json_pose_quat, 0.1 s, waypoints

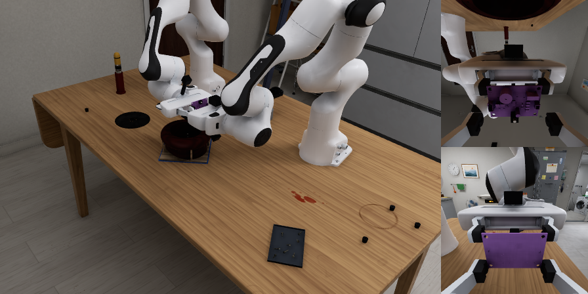R 439 88 207, 3 100 0, 100 -3 1, 67. L 439 120 240, 0 -100 -1, 100 0 0, 80. Camera 1236 1090 859, -57 -63 -53, -75 66 3
{"right": {"position": [0.439, 0.088, 0.207], "rotation": [0.490, -0.505, -0.494, -0.511], "gripper": 0.067}, "left": {"position": [0.439, 0.120, 0.240], "rotation": [0.500, 0.502, 0.501, -0.497], "gripper": 0.080}}

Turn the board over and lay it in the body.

{"right": {"rotation": [0.493, -0.504, -0.495, -0.508], "gripper": 0.057}, "left": {"position": [0.439, 0.131, 0.241]}}
